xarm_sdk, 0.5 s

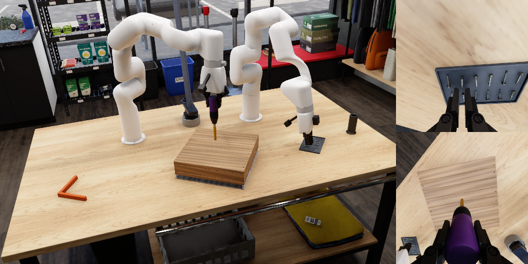R 449 4 324, 7 -6 -100, -71 -71 0, 36. L 449 463 47, 14 14 -98, -70 72 0, 8. Camera 1753 -376 946, -85 20 -49, 26 96 -6
right.set_servo_cartesian([448.8, 3.6, 323.6, -179.8, -5.3, -45.0])
right.set_gripper_position(345)
left.set_servo_cartesian([448.7, 463.4, 47.5, 179.8, 11.7, -136.0])
left.set_gripper_position(80)

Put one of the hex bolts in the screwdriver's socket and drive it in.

right.set_servo_cartesian([448.8, 3.5, 324.7, -179.8, -5.3, -45.0])
right.set_gripper_position(0)
left.set_servo_cartesian([447.2, 462.5, 35.8, 180.1, 12.1, -135.4])
left.set_gripper_position(87)
